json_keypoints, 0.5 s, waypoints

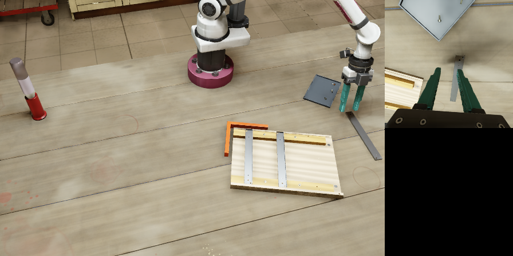R 340 365 813, 24 -5 -97, 12 99 -3, 35. Camera 1045 -352 1668, -65 18 -74, 26 97 0
{"arm": {"points": [311.5, 371.1, 929.2, 336.6, 337.2, 813.5, 343.1, 392.0, 812.0]}}

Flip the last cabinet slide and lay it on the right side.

{"arm": {"points": [295.4, 394.6, 916.6, 323.8, 364.2, 800.6, 328.9, 419.2, 800.7]}}
